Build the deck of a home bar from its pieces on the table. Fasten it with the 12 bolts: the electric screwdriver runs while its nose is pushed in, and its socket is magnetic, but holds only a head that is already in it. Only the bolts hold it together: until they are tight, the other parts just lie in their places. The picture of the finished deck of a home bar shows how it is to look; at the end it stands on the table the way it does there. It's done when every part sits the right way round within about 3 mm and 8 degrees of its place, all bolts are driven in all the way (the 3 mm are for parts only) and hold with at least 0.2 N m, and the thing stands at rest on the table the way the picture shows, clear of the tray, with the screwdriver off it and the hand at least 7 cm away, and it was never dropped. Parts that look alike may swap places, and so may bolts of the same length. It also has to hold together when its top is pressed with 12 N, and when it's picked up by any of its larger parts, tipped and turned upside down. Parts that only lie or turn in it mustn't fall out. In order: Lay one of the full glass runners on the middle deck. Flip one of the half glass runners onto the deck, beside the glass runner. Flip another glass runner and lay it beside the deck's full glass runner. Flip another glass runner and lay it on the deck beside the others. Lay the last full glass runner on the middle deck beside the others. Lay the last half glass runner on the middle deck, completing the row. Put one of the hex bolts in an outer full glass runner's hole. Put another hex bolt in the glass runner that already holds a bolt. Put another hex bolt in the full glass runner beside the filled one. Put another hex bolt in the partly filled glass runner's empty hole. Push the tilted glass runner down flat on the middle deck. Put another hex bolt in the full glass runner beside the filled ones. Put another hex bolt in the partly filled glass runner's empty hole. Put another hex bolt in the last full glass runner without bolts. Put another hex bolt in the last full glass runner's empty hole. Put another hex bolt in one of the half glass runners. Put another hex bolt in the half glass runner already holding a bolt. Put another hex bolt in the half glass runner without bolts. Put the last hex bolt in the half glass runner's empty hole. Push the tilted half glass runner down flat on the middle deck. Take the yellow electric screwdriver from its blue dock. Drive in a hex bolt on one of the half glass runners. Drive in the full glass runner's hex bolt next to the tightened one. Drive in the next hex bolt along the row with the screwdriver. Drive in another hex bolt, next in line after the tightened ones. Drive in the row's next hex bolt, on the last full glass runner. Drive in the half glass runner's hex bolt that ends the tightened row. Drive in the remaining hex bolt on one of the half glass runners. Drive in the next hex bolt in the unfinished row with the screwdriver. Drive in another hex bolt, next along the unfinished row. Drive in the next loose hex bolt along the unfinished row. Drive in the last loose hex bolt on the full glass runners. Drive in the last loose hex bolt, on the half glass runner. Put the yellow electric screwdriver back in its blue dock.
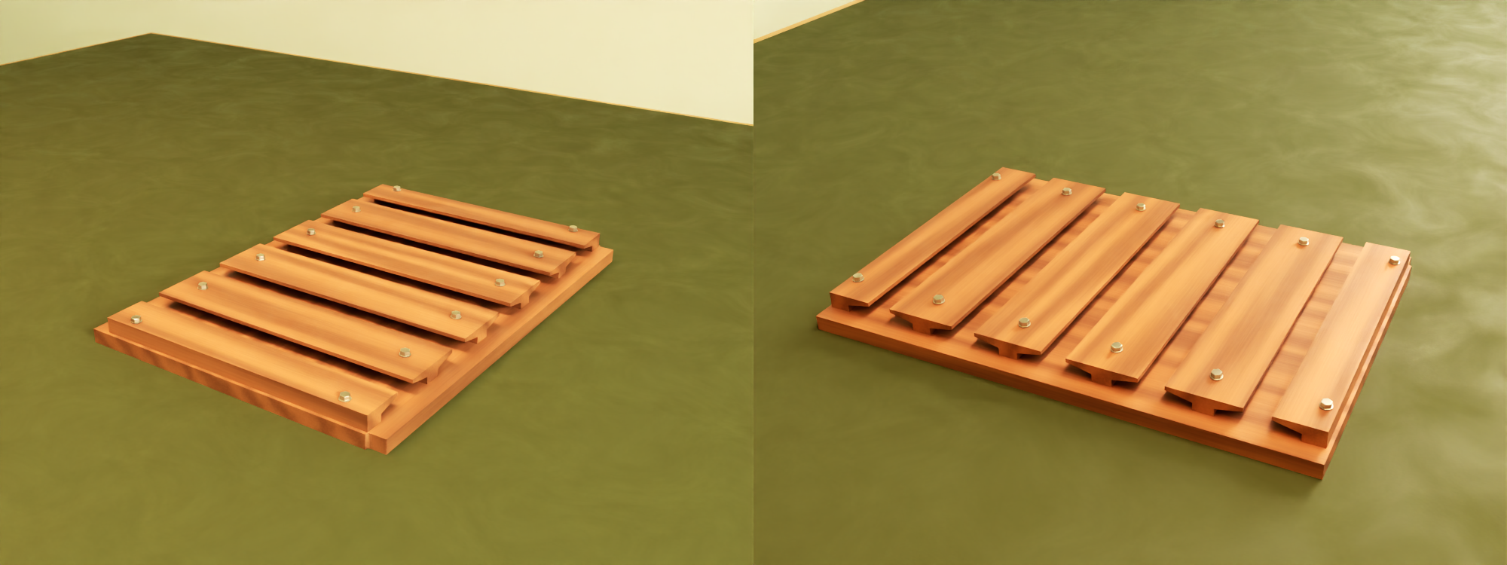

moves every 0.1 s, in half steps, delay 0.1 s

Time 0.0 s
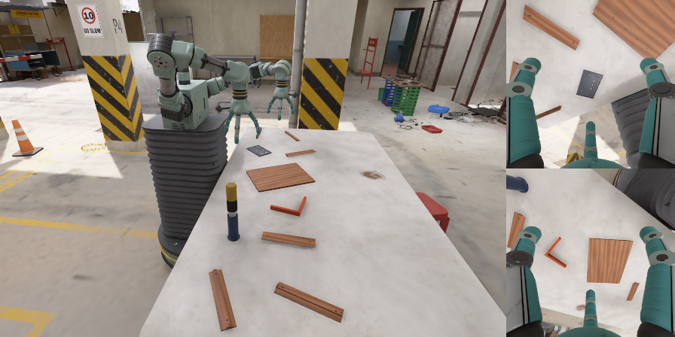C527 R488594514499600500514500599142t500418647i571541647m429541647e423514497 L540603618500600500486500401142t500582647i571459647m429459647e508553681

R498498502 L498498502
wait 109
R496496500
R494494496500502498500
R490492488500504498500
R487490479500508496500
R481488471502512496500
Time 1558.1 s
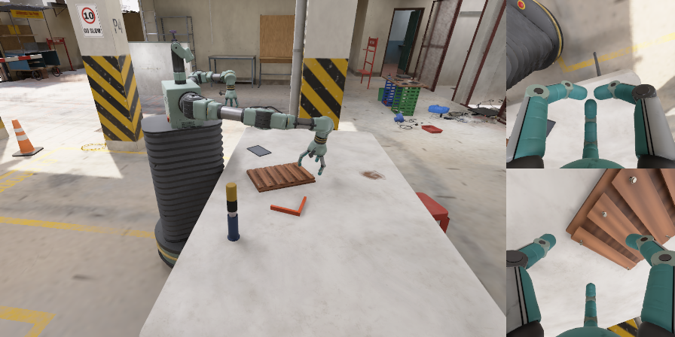C527 R577653554488598518448478583109t500438647i554531647m446531647e514587543 L461630737500600500493500600012t500514632i512493632m488493632e396577764

R472496497500382500500
R474496497500384500500
R472496495500384500500
R470500497500390500500
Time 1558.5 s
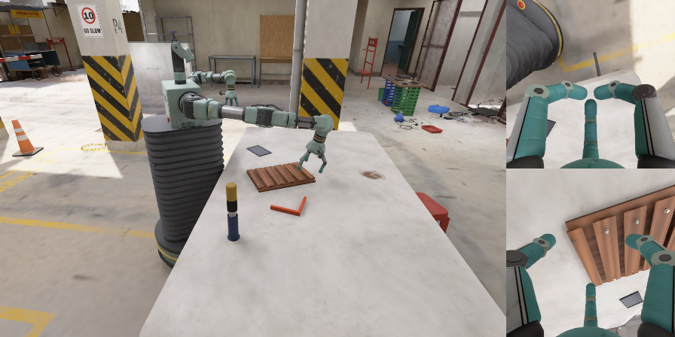C527 R573653553480598508410478538109t500438647i554531647m446531647e515585546 L461630737500600500493500600012t500514632i512493632m488493632e396577764

R470504497500402500500
R474512497500418500500
R480524499500440502500
R486532499500462500500
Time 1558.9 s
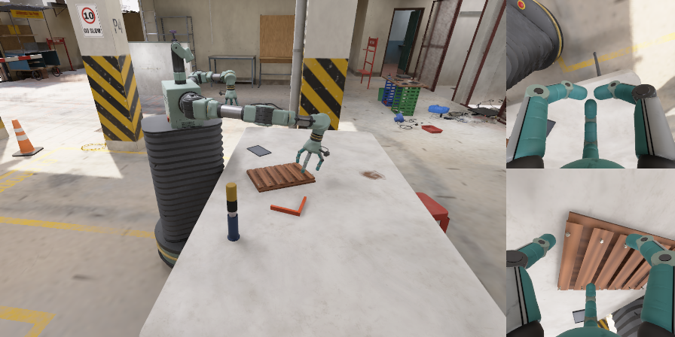C527 R569653552479598497403478486109t500438647i554531647m446531647e513583542 L461630737500600500493500600012t500514632i512493632m488493632e396577764

R490536502500480500500
R492536500
R494532500
R496528500
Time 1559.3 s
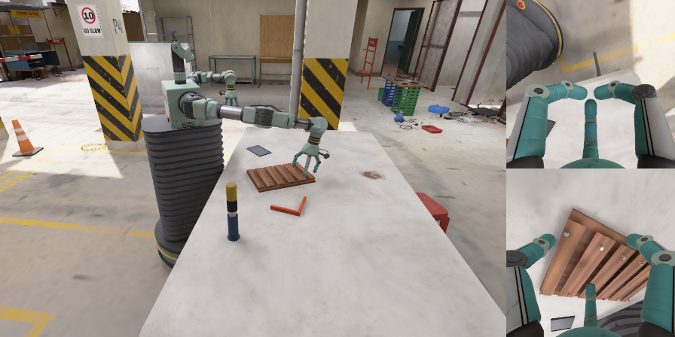C527 R568659552479598493407478470109t500438647i554531647m446531647e513585541 L461630737500600500493500600012t500514632i512493632m488493632e396577764

R496522500
R496514500
R498508500
R498504500
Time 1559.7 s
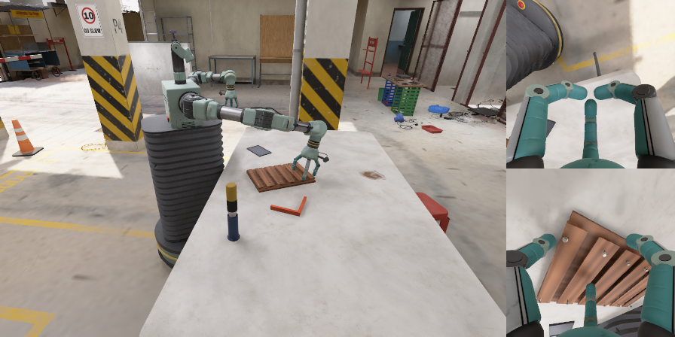C527 R568663552479598493407478470109t500438647i554531647m446531647e513588541 L461630737500600500493500600012t500514632i512493632m488493632e396577764

R496502500
R496500500
hold
hold
